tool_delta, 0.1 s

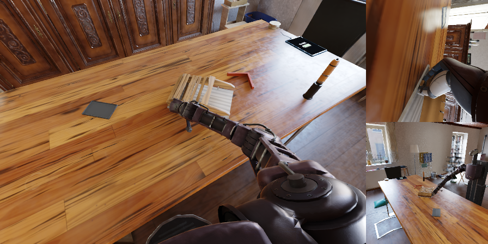R -19 604 536, 23 71 67, -95 2 31, 9, tips 13 24 104, 13 54 105, 5 37 63, -8 34 56, -18 33 50. Base. Head -24 53. Camera 621, 0 80 60, 100 0 0

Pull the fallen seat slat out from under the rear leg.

R500500500500500500502t500498500i500500500m500500500l500500500
